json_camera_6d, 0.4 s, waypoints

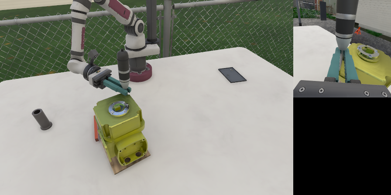R -72 -24 573, 84 44 -32, -53 53 -66, 9. Camera 561, -4 -76 -65
{"arm": {"position": [-0.072, -0.024, 0.573], "rotation": [0.122, -0.727, -0.676, -0.527, 0.530, -0.664], "gripper": 0.009}}

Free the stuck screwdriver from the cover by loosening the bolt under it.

{"arm": {"position": [-0.072, -0.025, 0.573], "rotation": [0.121, -0.752, -0.648, -0.308, 0.593, -0.744], "gripper": 0.000}}
